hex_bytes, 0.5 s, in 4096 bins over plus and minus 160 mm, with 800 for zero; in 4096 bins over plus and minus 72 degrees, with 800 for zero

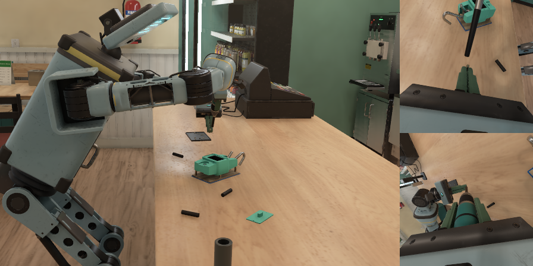R 74 339 1751, -6 77 64, 7 64 -76, 37. L 53 480 1881, 6 71 -70, -100 1 -8, 2. Base. Camera 578, 1 26 97, 100 -2 0

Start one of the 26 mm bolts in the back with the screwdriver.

7F87FF81A800800800FFF81F7FA80980080B7E9FFF800800800
